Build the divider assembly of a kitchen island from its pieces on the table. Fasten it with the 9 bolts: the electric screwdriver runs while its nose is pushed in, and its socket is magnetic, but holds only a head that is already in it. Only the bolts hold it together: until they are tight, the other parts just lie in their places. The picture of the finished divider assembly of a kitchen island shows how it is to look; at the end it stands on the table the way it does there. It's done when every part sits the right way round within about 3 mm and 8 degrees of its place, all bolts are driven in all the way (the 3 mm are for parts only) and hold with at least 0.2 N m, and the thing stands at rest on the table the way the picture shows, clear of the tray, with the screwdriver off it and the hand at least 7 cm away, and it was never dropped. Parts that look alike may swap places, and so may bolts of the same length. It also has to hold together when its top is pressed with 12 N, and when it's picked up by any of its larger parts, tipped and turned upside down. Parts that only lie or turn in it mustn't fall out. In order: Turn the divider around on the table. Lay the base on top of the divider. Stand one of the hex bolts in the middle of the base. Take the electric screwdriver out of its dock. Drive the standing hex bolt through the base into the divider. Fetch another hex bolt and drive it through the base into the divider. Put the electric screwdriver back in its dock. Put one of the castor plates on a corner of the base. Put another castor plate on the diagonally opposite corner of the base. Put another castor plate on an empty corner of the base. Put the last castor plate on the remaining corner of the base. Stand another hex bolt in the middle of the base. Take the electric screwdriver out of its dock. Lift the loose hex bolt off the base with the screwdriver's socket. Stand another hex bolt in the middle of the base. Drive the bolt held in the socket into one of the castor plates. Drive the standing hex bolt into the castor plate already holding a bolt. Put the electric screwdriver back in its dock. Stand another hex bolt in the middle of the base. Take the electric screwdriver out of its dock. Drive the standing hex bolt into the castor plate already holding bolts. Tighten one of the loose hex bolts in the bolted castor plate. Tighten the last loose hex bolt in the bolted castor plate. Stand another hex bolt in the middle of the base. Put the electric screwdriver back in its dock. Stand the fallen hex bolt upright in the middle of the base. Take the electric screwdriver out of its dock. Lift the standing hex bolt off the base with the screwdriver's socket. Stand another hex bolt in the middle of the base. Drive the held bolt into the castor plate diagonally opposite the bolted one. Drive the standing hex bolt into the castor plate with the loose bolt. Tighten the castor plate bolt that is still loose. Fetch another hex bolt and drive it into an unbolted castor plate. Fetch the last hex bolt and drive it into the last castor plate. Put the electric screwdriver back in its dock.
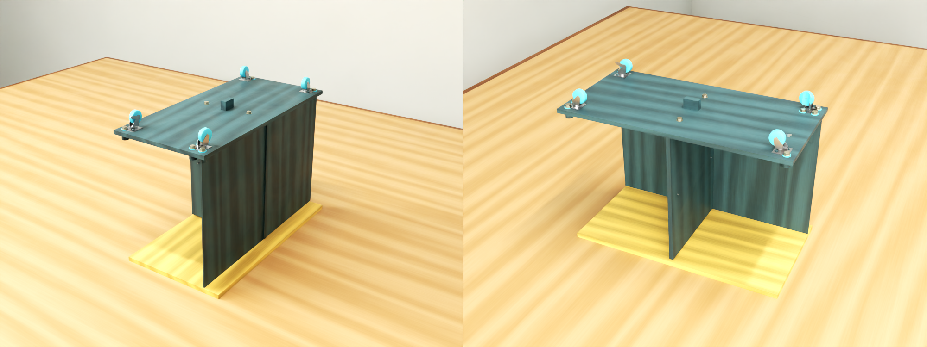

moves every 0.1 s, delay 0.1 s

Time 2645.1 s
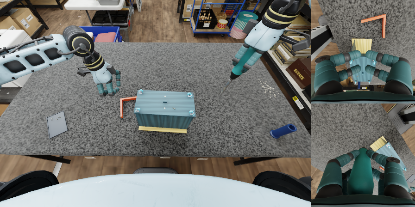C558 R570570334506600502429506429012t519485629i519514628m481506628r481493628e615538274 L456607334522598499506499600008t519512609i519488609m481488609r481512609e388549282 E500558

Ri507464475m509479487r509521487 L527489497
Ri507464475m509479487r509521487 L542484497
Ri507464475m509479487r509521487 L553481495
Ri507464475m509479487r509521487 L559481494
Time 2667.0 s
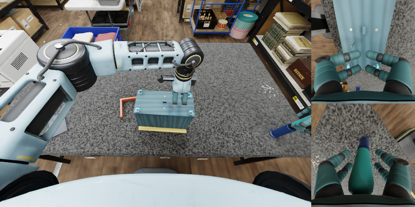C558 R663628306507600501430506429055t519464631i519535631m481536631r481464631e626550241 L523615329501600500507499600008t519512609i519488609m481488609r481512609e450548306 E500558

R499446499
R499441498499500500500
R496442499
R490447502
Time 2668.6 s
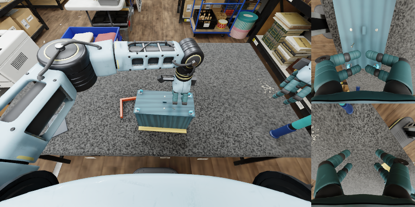C558 R615590321507600499430504429055t519464631i519536631m481536631r481464631e626547244 L523615329501600500507499600008t519512609i519488609m481488609r481512609e450548306 E500558

R431490518
R431491518499500501500e489494543
R432491518499500501500 Le501503500
R433491518e483494546
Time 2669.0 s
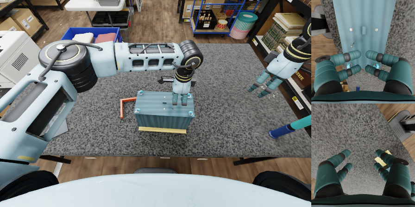C558 R593589327506600498429503429055t519464631i519536631m481536631r481464631e624549256 L523617329501600500507499600008t519512609i519488609m481488609r481512609e450550306 E500558

R439491516499500501500 Le501505500
R450491514e482490536
R463493510
R478495505
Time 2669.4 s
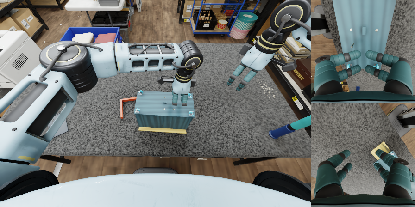C558 R575586332506600496429501429055t519464631i519536631m481536631r481464631e618547269 L523617329501600500507500600008t519512609i519488609m481488609r481512609e450550305 E500558

hold
hold
R498499499
hold
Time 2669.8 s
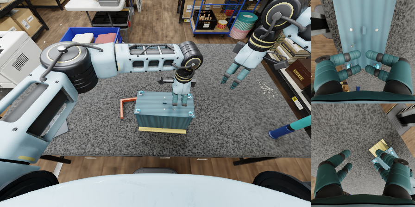C558 R572586333505600496429501429055t519464631i519536631m481536631r481464631e616546273 L523617329501600500507499600008t519512609i519488609m481488609r481512609e450550306 E500558

hold
R498499499
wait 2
R499499499
hold
L500500496500504499500
L501503490500511497500
L503506482499521494500
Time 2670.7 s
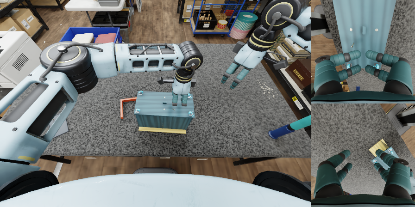C558 R571586333505600496429501429055t519464631i519536631m481536631r481464631e616546273 L523617329501600500508499600008t519512609i519488609m481488609r481512609e450550306 E500558

L504508475498531491500
L505510472497536490500
L505512472496536490500
L504515477497529492500
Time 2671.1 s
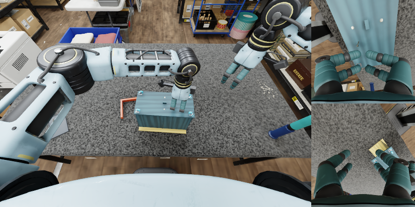C558 R571586333505600496429501429055t519464631i519536631m481536631r481464631e616546273 L525619323509600498535499594008t519512609i519488609m481488609r481512609e447552306 E500558

L502520485498518495500
L500518492
L499513496
L499506498
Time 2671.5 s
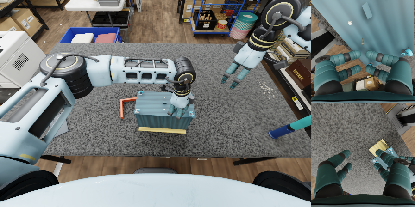C558 R571586333505600496429501429055t519464631i519536631m481536631r481464631e616546273 L527625317514599492557499582008t519512609i519488609m481488609r481512609e445557306 E500558

hold
hold
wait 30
L498501500
L496503501
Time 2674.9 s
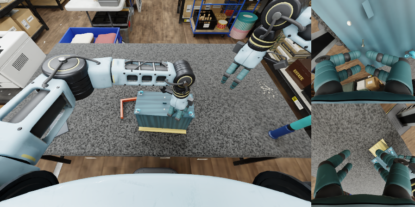C558 R571586333505600496429501429055t519464631i519536631m481536631r481464631e616546273 L527627317514599492558499582008t519512609i519488609m481488609r481512609e445557306 E500558

L495506501
L495507501499500500500
L497508500
L498507500
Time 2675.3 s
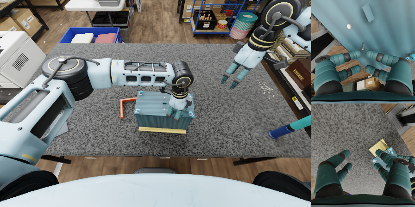C558 R571586333505600496429501429055t519464631i519536631m481536631r481464631e616546273 L526628317514599492558499582008t519512609i519488609m481488609r481512609e444558306 E500558

L499505499
hold
hold
hold
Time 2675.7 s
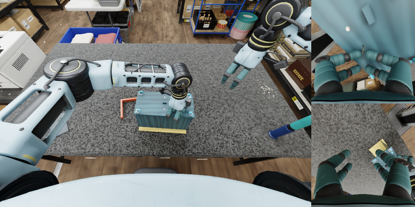C558 R571586333505600496429501429055t519464631i519536631m481536631r481464631e616546273 L526630317514599491558499582007t519512609i519488609m481488609r481512609e444559306 E500558

hold
hold
Li500499501
Lt500500501
hold
hold
Lt500501501i500499501
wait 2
L499500498
L501494496
L503489495
L503489495
L502492497
hold
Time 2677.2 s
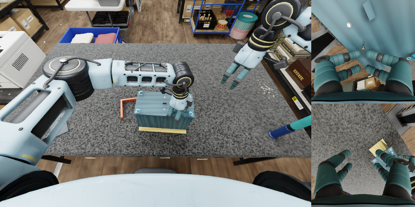C558 R571586333505600496429501429055t519464631i519536631m481536631r481464631e616546273 L526628316514599491558499582009t519512610i519488609m481488609r481512609e445558306 E500558

hold
hold
L499500499
hold
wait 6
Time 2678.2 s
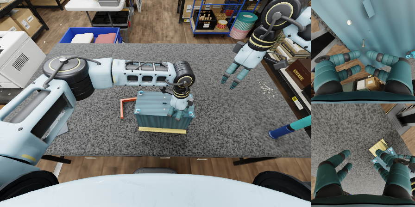C558 R571586333505600496429501429055t519464631i519536631m481536631r481464631e616546273 L527627316514599491558499582009t519513610i519488609m481488609r481512609e445558306 E500558

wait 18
L498501500497501502500
L497503501493502505500
L496504501489503508500
L497505501487503509500
L497504500489502508500
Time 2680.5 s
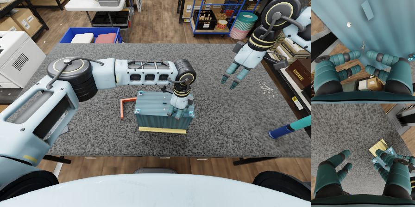C558 R571586333505600496429501429055t519464631i519536631m481536631r481464631e616546273 L526628316509598485559507580009t519513610i519488609m481488609r481512609e448559305 E500558

L498502499493501505500
hold
hold
hold
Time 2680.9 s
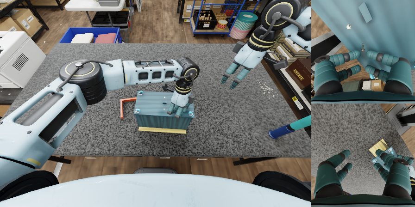C558 R571586333505600496429501429055t519464631i519536631m481536631r481464631e616546273 L525629316502597475560519578009t519513610i519488609m481488609r481512609e453560304 E500558

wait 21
L498500500
hold
hold
hold
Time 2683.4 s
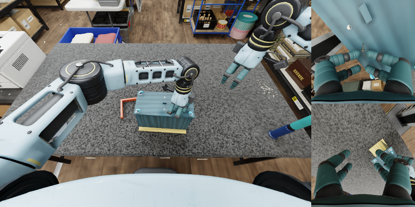C558 R571586333505600496429501429055t519464631i519536631m481536631r481464631e616546273 L525629316502597475560519578009t519513610i519488609m481488609r481512609e453560304 E500558

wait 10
L499499499
hold
L499498498
hold
hold
hold
hold
hold
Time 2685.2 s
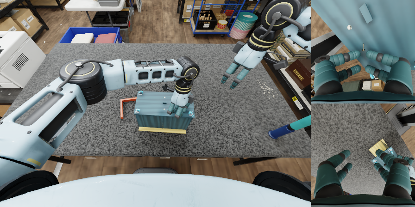C558 R571586333505600496429501429055t519464631i519536631m481536631r481464631e616546273 L525629316502597475560519578009t519513610i519488609m481488609r481512609e453560304 E500558

hold
hold
hold
hold
hold
hold
hold
L499500499
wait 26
Lt500494500i500505500m500505500r500495500
hold
Li500505500m500505500r500495500
Lt500495500i500505500m500505500r500495500
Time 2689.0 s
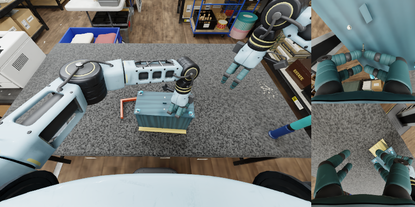C558 R571586333505600496429501429055t519464631i519536631m481536631r481464631e616546273 L525629316502597475560519578000t519508610i519491610m481492609r481509609e453560304 E500558

Lt500498499i500502499m500502499r500498499
Lt500498498i500503498m500503498r500497498
Lt500498498i500503498m500503498r500497498
hold
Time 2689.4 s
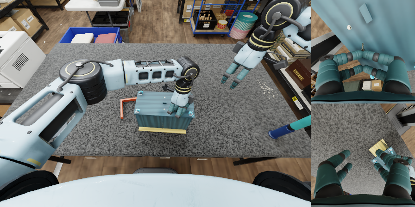C558 R571586333505600496429501429055t519464631i519536631m481536631r481464631e616546273 L525629316502597475560519578000t519506609i519493609m481494609r481507609e453560304 E500558

Li500503498m500503498
hold
hold
hold
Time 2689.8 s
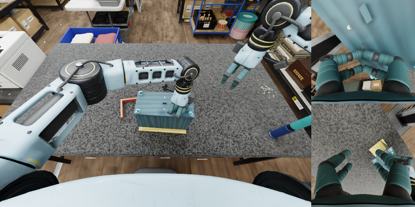C558 R571586333505600496429501429055t519464631i519536631m481536631r481464631e616546273 L525629316502597475560519578000t519505609i519493610m481494609r481506609e453560304 E500558

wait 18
Lt500496498i500506496m500506497r500495497
Lt500496497i500507495m500507496r500494496
L499499499
L499498499
L499495499
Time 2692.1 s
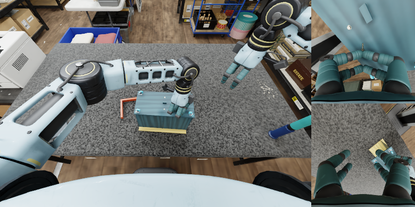C558 R571586333505600496429501429055t519464631i519536631m481536631r481464631e616546273 L525629316502597475560519578000t519505609i519493610m481495609r481506609e453560304 E500558

L499493499t500496497
L500490497
L503487495
L508486492
